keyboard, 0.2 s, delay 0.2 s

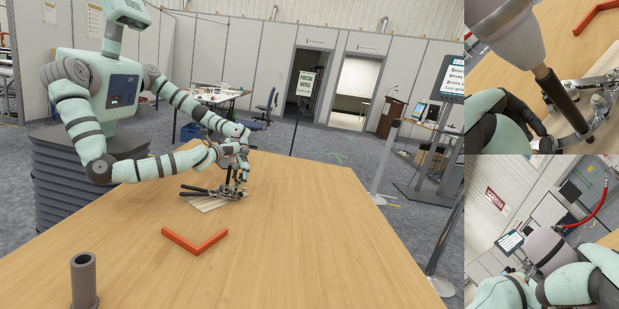R 46 250 978, 12 -10 99, 99 -7 -12, 0, tips 31 55 86, 16 28 62, 4 28 61. L 75 411 939, -19 97 -12, -55 0 84, 0, tips 15 -31 91, 15 -47 91, 5 -36 62. Base. Camera 449, 4 30 95, 99 -14 0

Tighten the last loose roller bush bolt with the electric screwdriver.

R> r8 s1
